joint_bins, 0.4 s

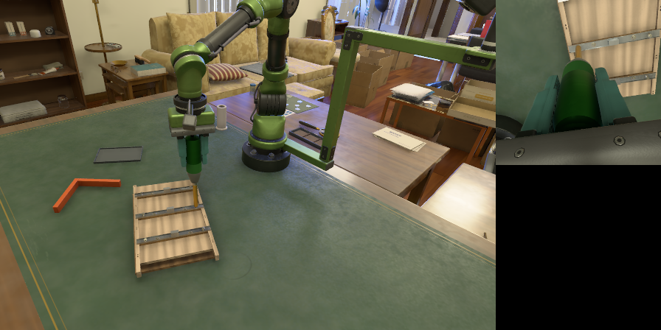R joints -52 14 -44 106 -10 76 98, 364 93 944, 0 1 -100, 91 -42 0, 38. Camera 721 629 1331, -60 -60 -53, -73 69 5

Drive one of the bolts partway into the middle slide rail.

128 128 128 129 128 127 128 76
